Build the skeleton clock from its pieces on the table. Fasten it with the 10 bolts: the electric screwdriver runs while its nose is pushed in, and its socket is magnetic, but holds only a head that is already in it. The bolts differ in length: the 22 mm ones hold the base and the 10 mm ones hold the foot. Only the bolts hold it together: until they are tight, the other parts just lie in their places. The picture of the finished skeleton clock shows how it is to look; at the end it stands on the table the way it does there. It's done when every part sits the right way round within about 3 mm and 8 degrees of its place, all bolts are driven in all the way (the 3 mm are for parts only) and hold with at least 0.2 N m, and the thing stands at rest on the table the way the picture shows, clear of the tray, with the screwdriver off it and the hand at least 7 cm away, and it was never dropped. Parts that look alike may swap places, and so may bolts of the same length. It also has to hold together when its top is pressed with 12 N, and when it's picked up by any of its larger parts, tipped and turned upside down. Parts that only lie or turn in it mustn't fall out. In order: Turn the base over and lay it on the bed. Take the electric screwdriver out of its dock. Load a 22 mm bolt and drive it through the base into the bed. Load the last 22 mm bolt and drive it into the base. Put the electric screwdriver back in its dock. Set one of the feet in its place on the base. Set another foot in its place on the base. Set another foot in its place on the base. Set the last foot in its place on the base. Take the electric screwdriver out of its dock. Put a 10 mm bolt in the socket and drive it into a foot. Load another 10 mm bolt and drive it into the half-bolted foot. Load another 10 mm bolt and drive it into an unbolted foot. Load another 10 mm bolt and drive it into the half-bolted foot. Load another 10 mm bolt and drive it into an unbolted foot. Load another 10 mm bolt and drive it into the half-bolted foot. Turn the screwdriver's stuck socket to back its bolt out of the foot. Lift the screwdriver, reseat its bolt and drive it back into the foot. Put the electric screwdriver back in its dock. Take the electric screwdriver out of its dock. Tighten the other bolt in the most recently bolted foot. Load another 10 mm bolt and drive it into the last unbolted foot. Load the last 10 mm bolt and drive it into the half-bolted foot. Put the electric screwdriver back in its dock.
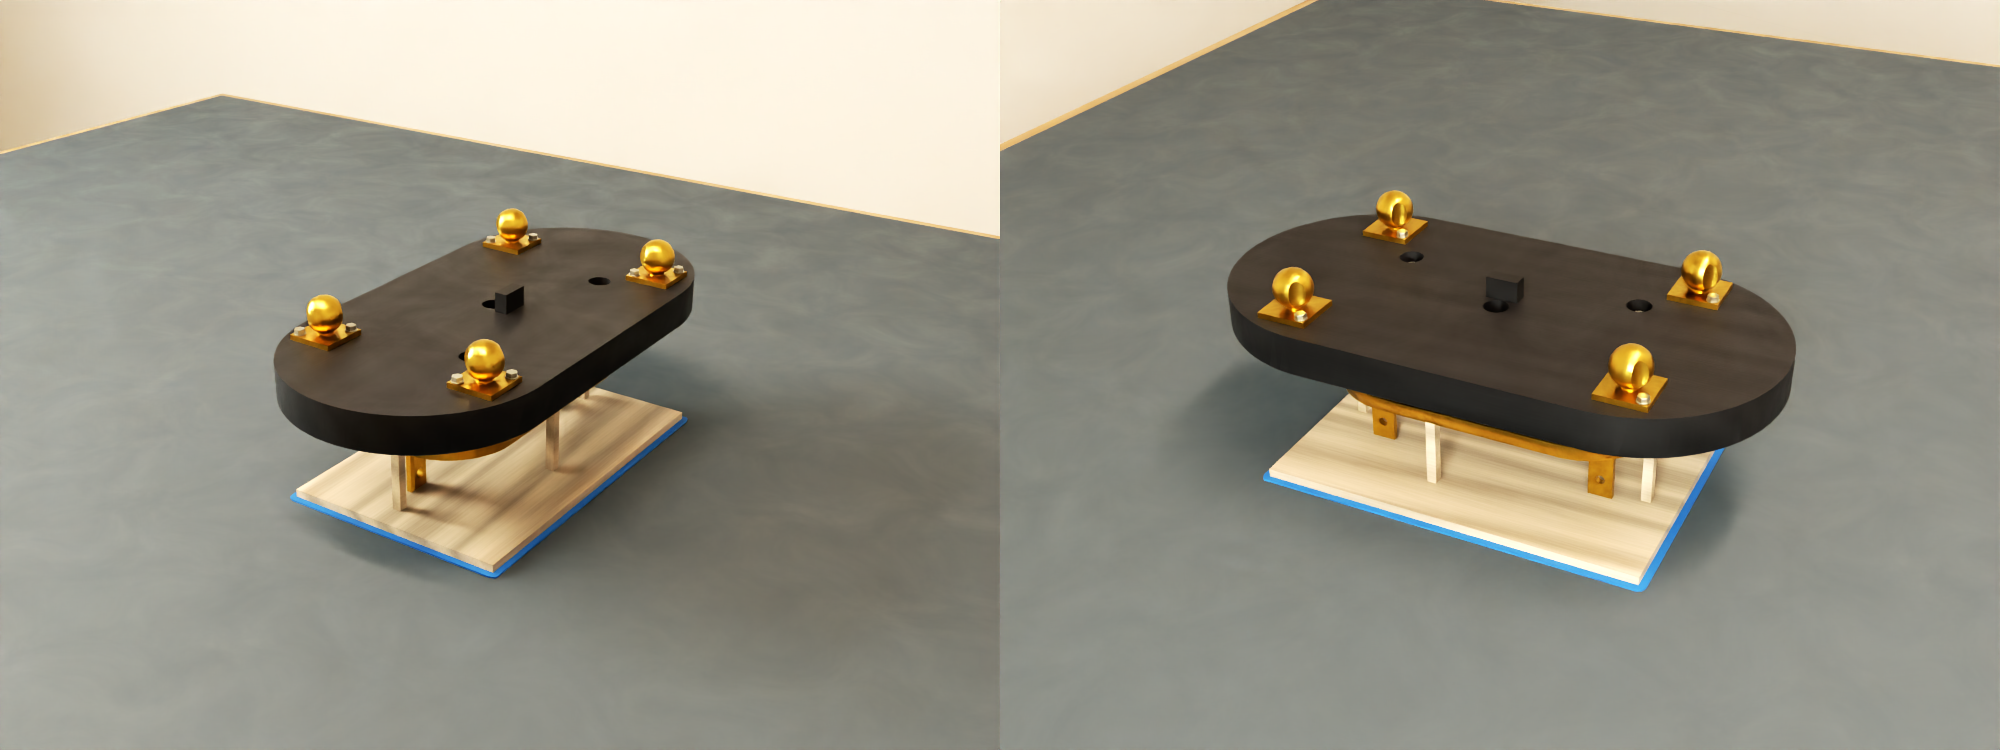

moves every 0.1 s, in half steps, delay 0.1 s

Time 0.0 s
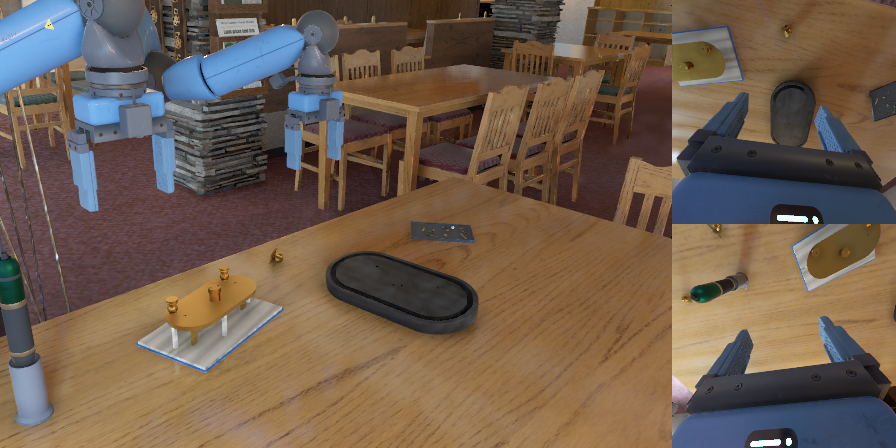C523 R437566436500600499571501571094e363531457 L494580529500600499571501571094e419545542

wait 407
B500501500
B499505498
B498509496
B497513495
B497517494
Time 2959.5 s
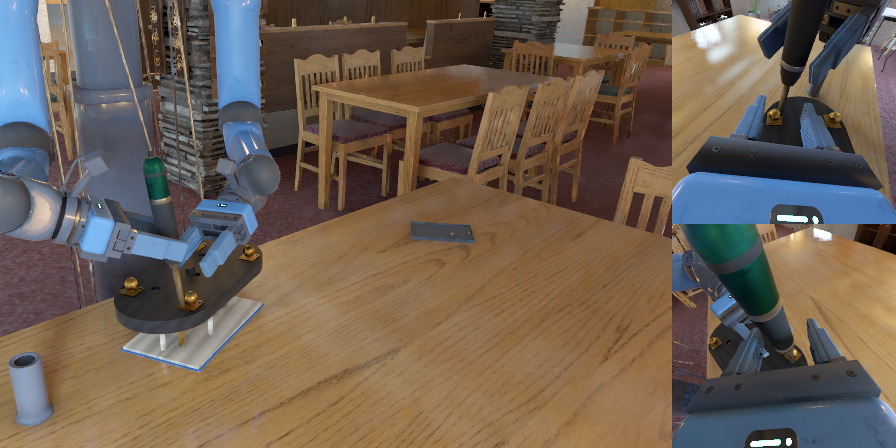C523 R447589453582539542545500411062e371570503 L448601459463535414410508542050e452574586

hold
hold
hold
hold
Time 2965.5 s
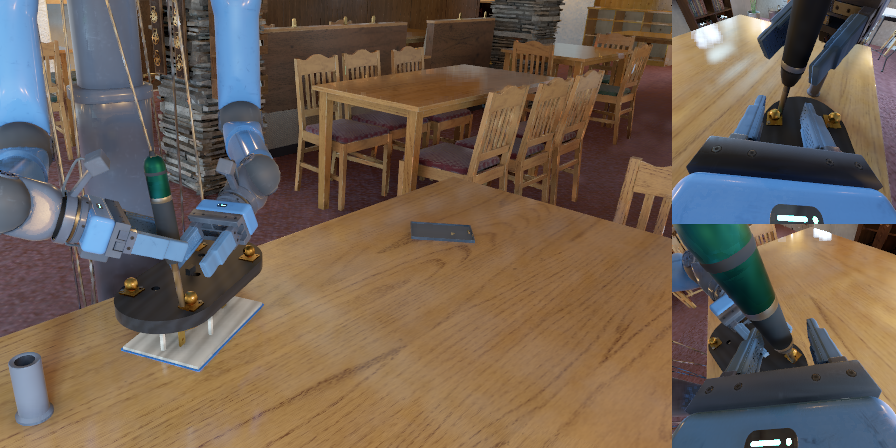C523 R447589453582539542545500411062e371570503 L448601459463535414410508542050e452574586

hold
hold
hold
hold
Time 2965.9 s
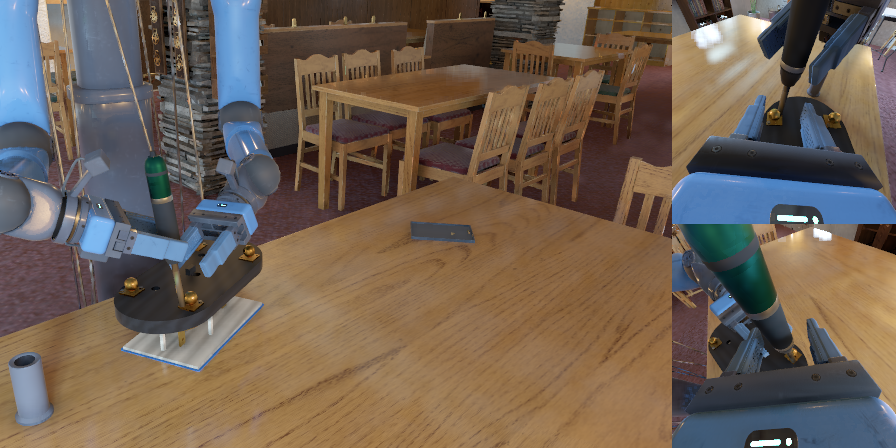C523 R447589453582539542545500411062e371570503 L448601459463535414410508542050e452574586

hold
hold
hold
hold
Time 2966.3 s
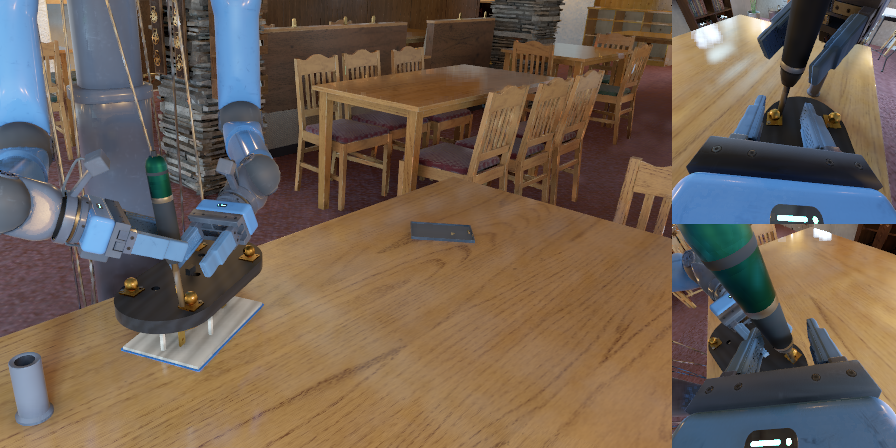C523 R447589453582539542545500411062e371570503 L448601459463535414410508542050e452574586

hold
hold
hold
hold
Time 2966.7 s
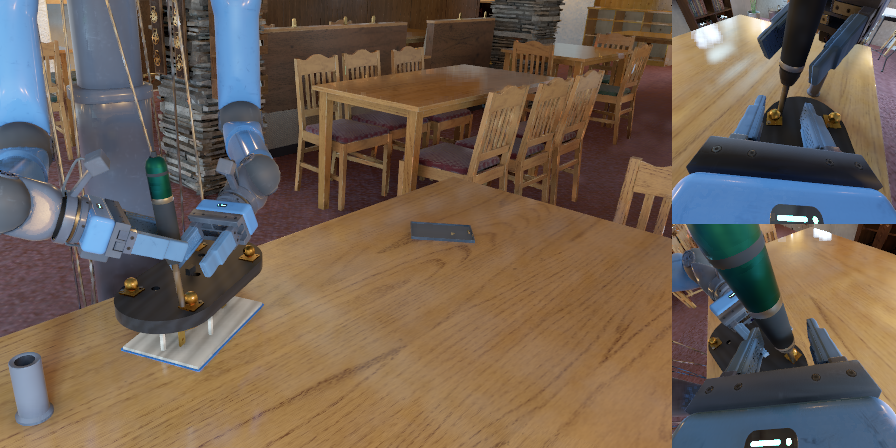C523 R447589453582539542545500411062e371570503 L448601459463535414410508542050e452574586

hold
hold
hold
hold
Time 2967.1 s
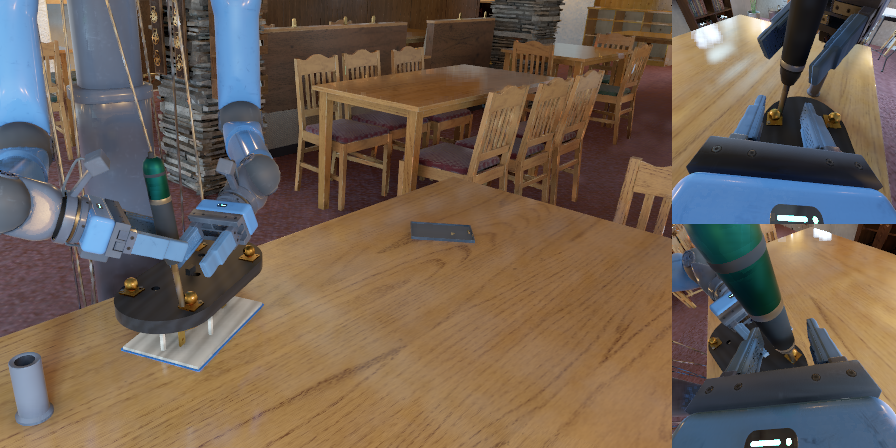C523 R447589453582539542545500411062e371570503 L448601459463535414410508542050e452574586

hold
hold
hold
hold
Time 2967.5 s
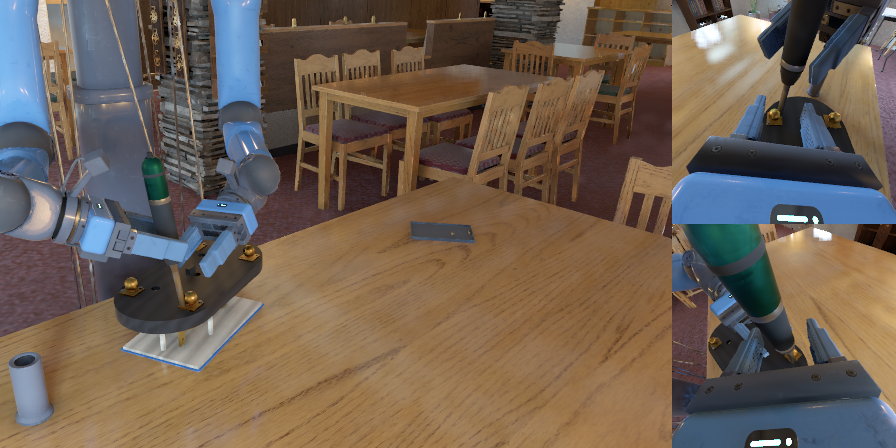C523 R447589453582539542545500411062e371570503 L448601459463535414410508542050e452574586

hold
hold
hold
hold
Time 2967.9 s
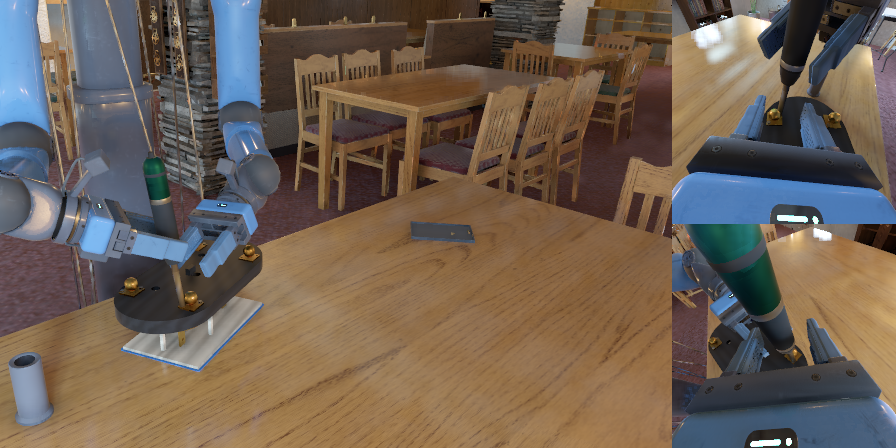C523 R447589453582539542545500411062e371570503 L448601459463535414410508542050e452574586

hold
L500500498500500500493
L495504491
L491506483498500498485
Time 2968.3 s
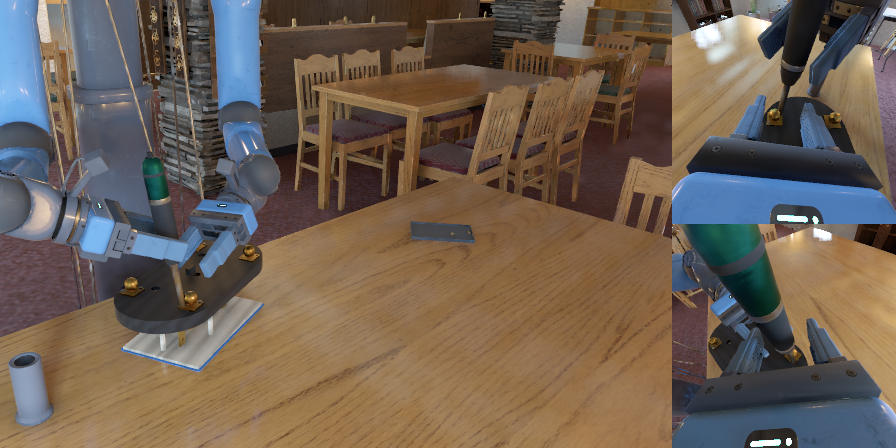C523 R447589453582539542545500411062e371570503 L448601458463535414410508542050e452574586

L491510479
L492510475498498500496
L490510475
L490510477500500500497
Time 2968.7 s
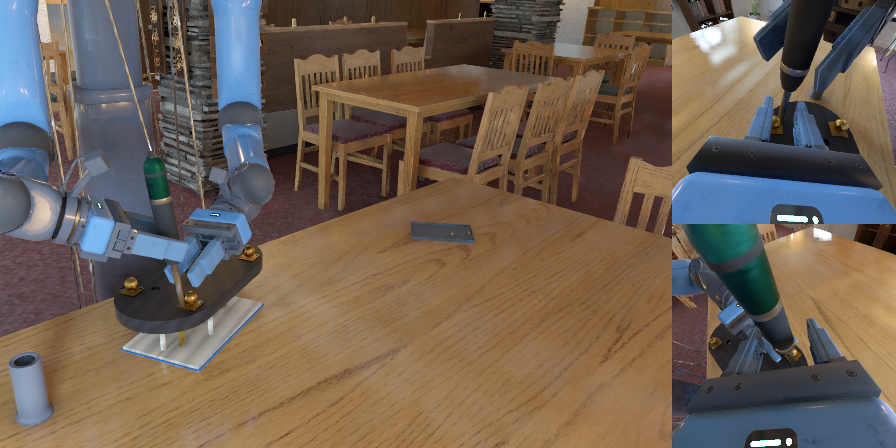C523 R447589453582539542545500411062e371570503 L446604453464534413410509542031e452574582

L491506481
L491506483
L493508483
L495508483500500500496
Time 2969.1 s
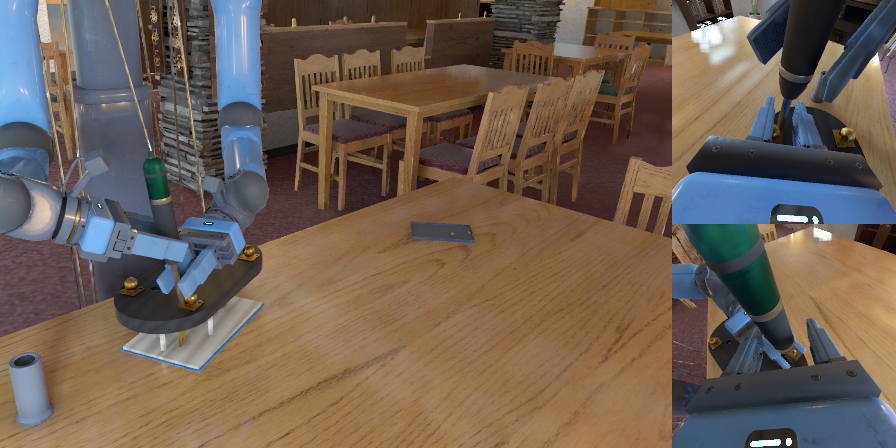C523 R447589453582539542545500411062e371570503 L444605449463534413410509542028e453573578

L496508484
L494504485
hold
hold
